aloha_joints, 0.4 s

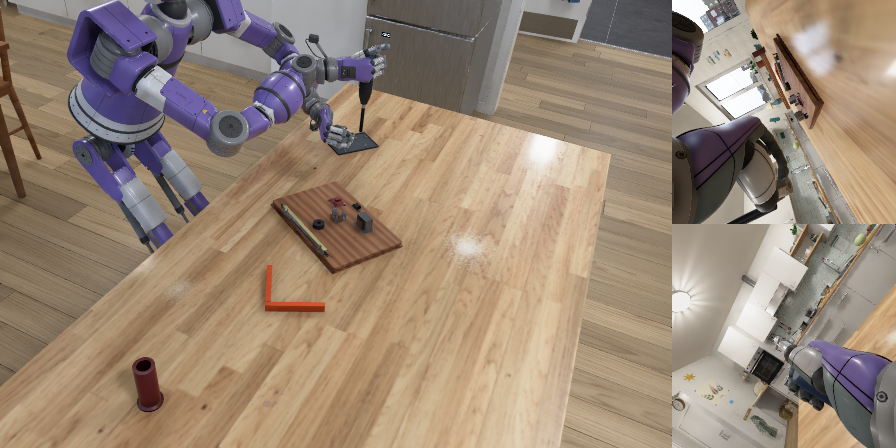R joints 89 -3 -68 89 -23 -49 159, 579 267 1109, 34 94 8, 94 -35 4, 0, tips 66 95 80, 22 39 79, 5 37 77, -11 35 74. L joints 50 61 -52 113 112 13 -139, 557 179 871, 99 5 -16, -5 100 -4, 0, tips 17 -39 106, 19 -52 108, 6 -45 62, -10 -43 55. Torso joints 383. Base. Camera 1054 -1205 1717, -28 74 -62, 91 41 8
[0.876, 1.070, -0.904, 1.977, 1.950, 0.220, -2.434, 0.00, 0.017, -0.039, 0.106, 0.019, -0.052, 0.108, 0.006, -0.045, 0.062, -0.010, -0.043, 0.055, 1.546, -0.060, -1.194, 1.552, -0.403, -0.848, 2.783, 0.00, 0.066, 0.095, 0.080, 0.022, 0.039, 0.079, 0.005, 0.037, 0.077, -0.011, 0.035, 0.074, 0.383, 0.000, 0.000, 0.000]

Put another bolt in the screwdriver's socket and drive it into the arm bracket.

[0.955, 1.099, -1.004, 1.986, 2.138, 0.331, -2.571, 0.01, 0.017, -0.042, 0.105, 0.020, -0.047, 0.104, 0.006, -0.045, 0.063, -0.010, -0.043, 0.055, 1.551, -0.058, -1.196, 1.555, -0.391, -0.853, 2.774, 0.00, 0.064, 0.095, 0.080, 0.022, 0.041, 0.072, 0.005, 0.039, 0.070, -0.011, 0.036, 0.070, 0.383, 0.000, 0.000, 0.000]
